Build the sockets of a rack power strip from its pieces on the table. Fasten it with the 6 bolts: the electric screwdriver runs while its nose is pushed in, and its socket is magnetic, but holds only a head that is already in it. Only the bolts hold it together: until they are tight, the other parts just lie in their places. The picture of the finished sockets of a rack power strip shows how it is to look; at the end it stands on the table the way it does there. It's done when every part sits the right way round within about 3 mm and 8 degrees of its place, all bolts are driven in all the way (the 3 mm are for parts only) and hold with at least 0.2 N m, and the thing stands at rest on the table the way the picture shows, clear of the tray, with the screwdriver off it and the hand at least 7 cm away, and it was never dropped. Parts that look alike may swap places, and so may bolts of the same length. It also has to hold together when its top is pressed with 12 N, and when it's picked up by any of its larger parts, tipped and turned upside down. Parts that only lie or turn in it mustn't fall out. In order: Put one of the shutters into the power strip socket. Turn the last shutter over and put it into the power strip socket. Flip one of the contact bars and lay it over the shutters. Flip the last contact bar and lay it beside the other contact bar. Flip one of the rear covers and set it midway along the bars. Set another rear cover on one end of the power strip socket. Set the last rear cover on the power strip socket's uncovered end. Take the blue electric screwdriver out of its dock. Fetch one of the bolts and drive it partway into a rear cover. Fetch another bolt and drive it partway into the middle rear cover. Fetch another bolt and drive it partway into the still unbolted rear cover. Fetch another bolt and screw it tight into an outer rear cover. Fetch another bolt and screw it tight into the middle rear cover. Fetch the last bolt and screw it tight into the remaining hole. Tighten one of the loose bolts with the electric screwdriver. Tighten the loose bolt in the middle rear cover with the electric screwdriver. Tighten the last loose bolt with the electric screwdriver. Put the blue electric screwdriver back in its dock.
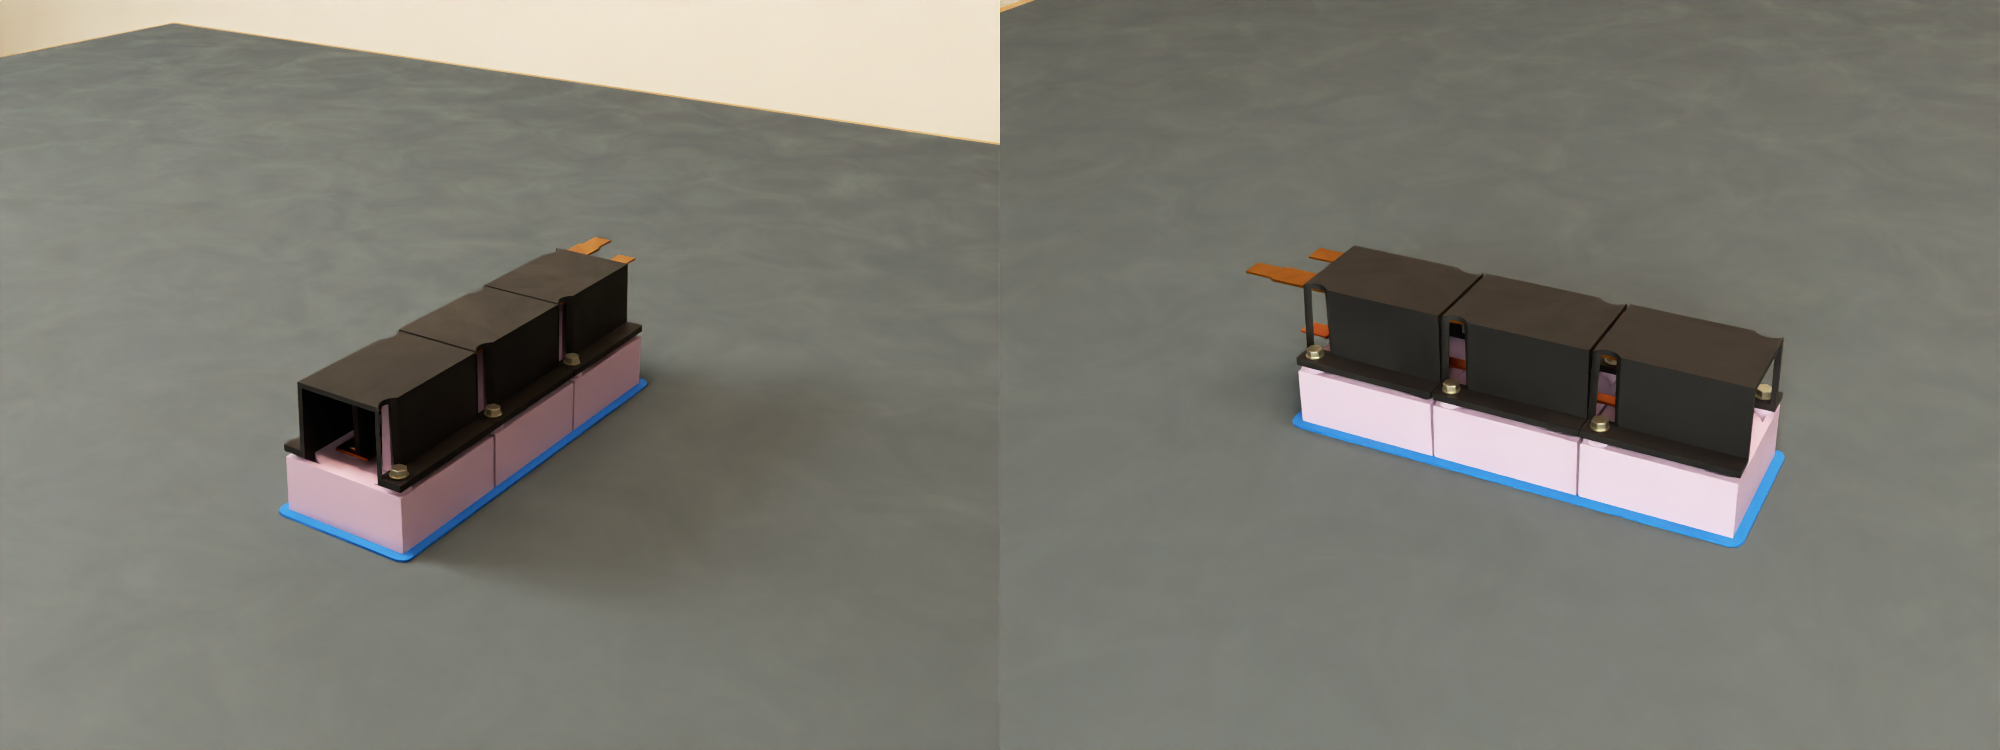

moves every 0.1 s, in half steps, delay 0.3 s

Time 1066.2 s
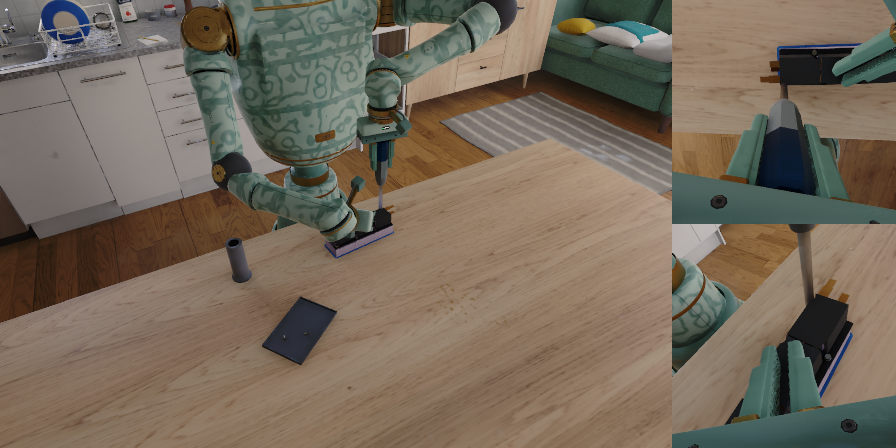C539 R505671470527558577595499467009e432633468 L521644485500600500404500472029e583564510

L498500500
L498500500
L500500500
L500500502
L500500500
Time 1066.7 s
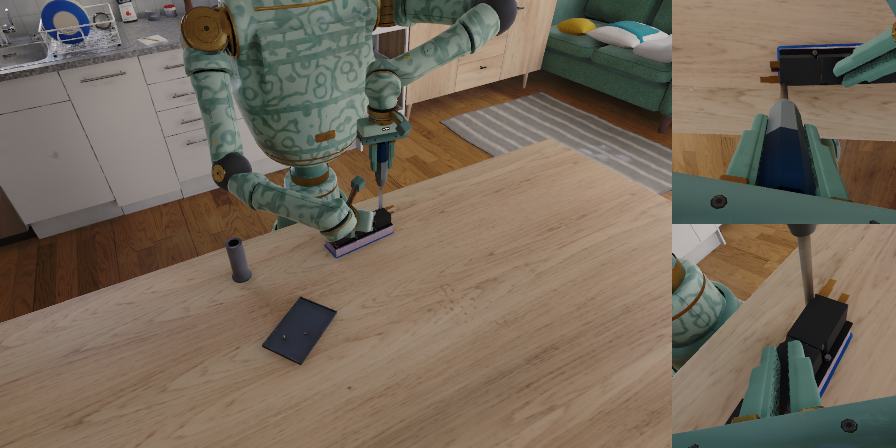C539 R505671470527558577595499467009e432633468 L521645485500600500404500472029e583564510

L498500500
L498500500
L500502502
L500498502
hold
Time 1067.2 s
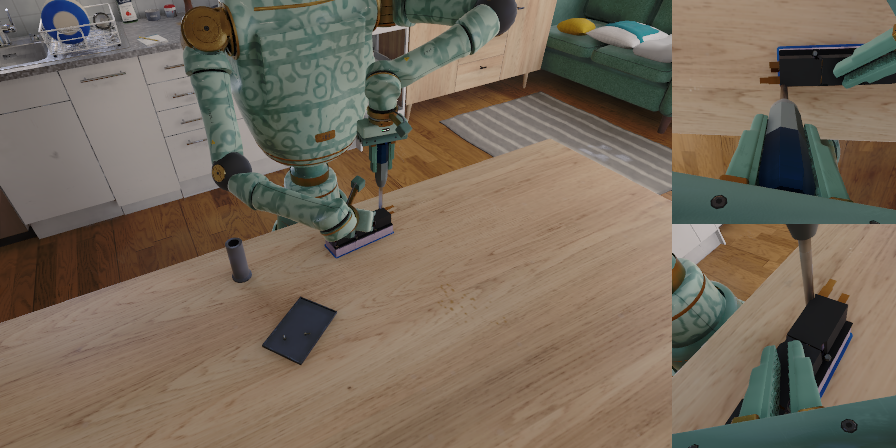C539 R505671470527558577595499467009e432633468 L521645485500600500404500472029e582565509

hold
hold
hold
hold
hold
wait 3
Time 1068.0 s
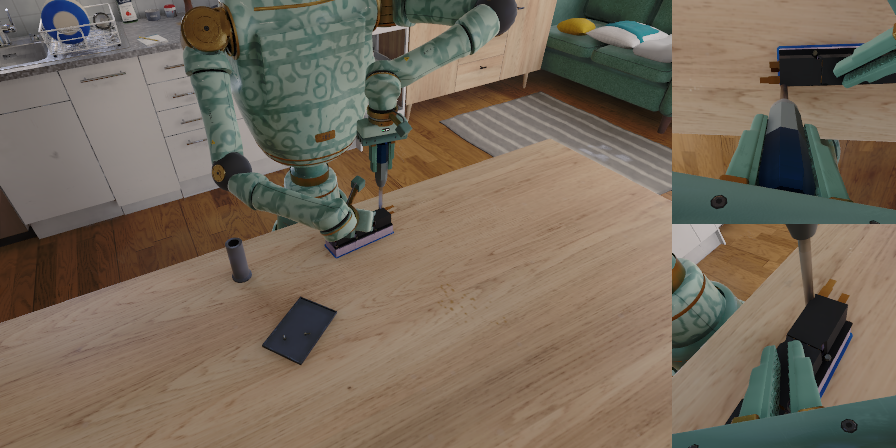C539 R505671470527558577595499467009e432633468 L521645485500600500404500472029e582565509

hold
hold
hold
hold
hold
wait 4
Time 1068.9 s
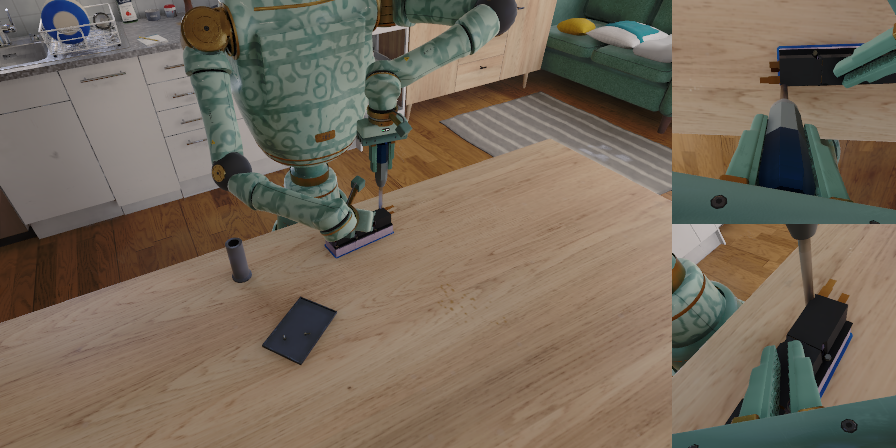C539 R505671470527558577595499467009e432633468 L521645485500600500404500472029e582565509

hold
hold
hold
hold
hold
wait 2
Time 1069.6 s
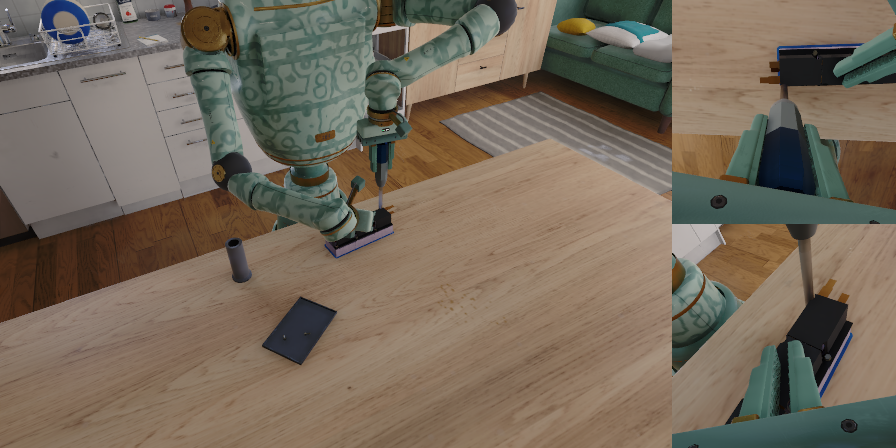C539 R505671470527558577595499467009e432633468 L521645485500600500404500472029e582565509

hold
hold
hold
hold
hold
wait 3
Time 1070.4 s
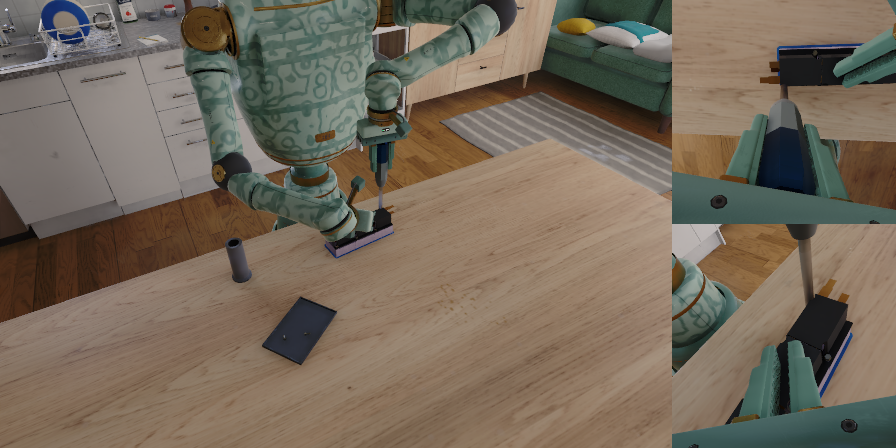C539 R505671470527558577595499467009e432633468 L521645485500600500404500472029e582565509

hold
hold
hold
hold
hold
hold
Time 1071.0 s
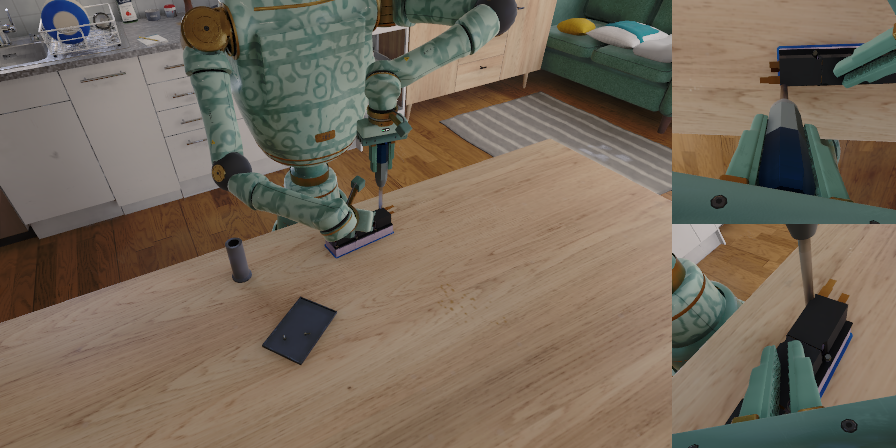C539 R505671470527558577595499467009e432633468 L521645485500600500404500472029e582565509

hold
hold
hold
hold
hold
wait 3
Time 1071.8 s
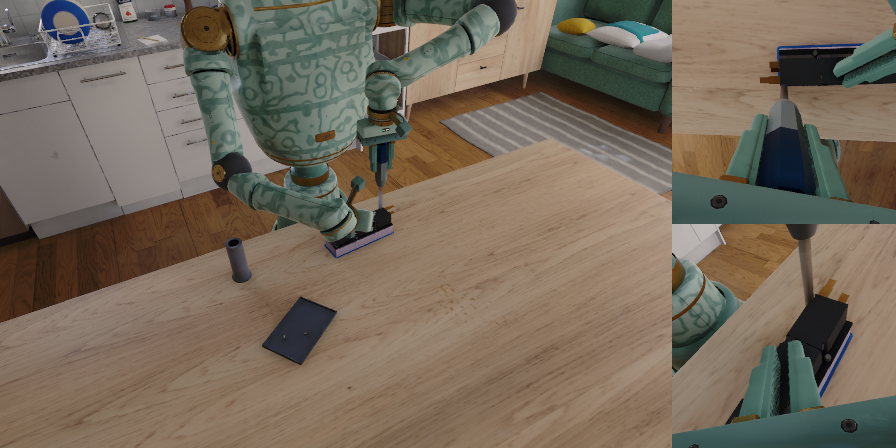C539 R505671470527558577595499467009e432633468 L521645485500600500404500472029e582565509

hold
hold
hold
hold
hold
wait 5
